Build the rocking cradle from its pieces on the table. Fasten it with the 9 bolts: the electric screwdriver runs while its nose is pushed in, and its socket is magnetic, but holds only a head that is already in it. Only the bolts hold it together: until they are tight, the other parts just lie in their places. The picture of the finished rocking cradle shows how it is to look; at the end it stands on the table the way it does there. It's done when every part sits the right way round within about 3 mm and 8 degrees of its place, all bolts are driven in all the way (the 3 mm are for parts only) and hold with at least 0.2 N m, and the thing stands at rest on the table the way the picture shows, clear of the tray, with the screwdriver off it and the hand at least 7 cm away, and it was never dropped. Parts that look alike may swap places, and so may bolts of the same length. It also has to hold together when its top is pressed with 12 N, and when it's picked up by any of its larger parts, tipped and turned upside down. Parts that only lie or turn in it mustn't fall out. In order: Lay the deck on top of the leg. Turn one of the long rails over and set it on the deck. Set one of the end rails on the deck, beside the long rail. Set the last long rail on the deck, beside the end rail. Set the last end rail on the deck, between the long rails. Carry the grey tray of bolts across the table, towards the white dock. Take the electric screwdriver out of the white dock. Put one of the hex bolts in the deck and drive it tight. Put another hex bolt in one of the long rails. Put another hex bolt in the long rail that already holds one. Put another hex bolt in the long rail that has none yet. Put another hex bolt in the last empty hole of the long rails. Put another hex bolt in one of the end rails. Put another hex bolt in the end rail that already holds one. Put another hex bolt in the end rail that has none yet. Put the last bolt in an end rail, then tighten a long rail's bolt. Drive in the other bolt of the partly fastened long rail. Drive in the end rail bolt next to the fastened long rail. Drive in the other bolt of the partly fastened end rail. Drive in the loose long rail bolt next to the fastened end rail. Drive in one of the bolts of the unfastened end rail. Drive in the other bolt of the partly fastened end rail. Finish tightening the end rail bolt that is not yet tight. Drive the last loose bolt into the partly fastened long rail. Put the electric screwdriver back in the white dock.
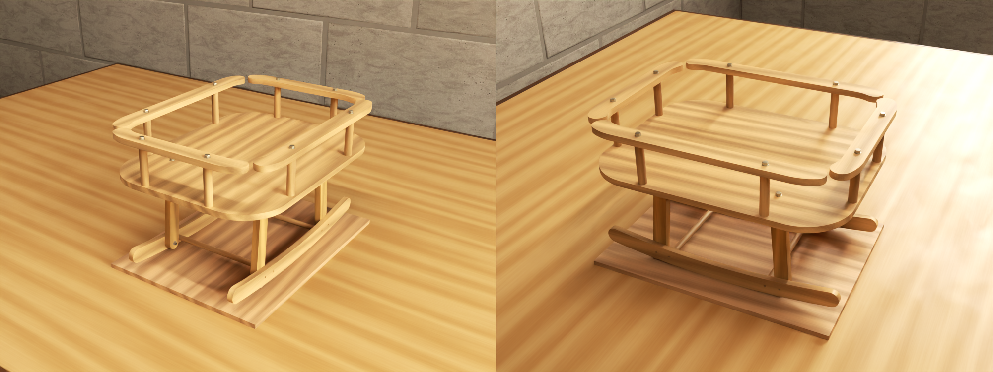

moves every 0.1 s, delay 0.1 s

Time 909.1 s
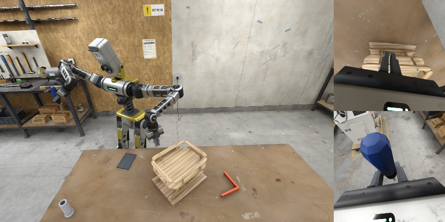C531 R284627521420561498497500600032e287578580 L483683450513599497583490554006e517613509

L545482511522479499500
L544485511520477499500
L544487511517475499500
L545489511513474500500
L546493509506475503500
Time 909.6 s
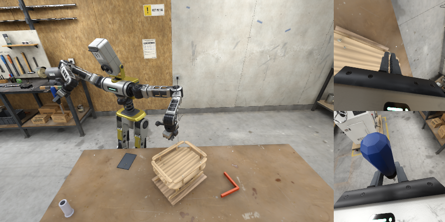C531 R284627521420561498497500600032e287578580 L508674455505593537554466577006e516613506

L546498506499476506500e502503506
L543503501492479510500
L540506497485482513500
L533510496483486512500
L525515496485490510500
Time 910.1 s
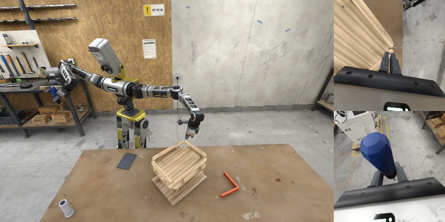C531 R284627521420561498497500600032e287578580 L531674456473594523524483596006e517615508

L517517496489494508500
L510517497493497505500
L505513498496499502500
L502508500
L501505501
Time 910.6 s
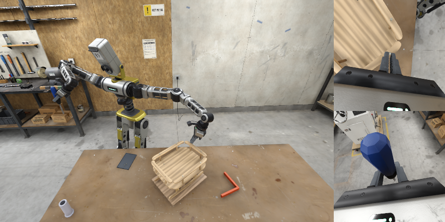C531 R284627521420561498497500600032e287578580 L538682454462592506517500599006e517619508

hold
hold
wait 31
L500501500
L500503500
L500503499
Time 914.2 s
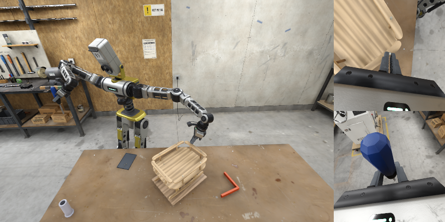C531 R284627521420561498497500600032e287578580 L538683454462592506517500599006e517619508

L500502499
L500502499
hold
L500501501
hold
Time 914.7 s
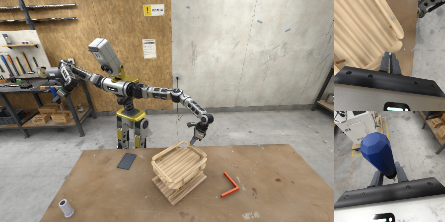C531 R284627521420561498497500600032e287578580 L538685454462592506517500599006e516620507

hold
hold
hold
hold
hold
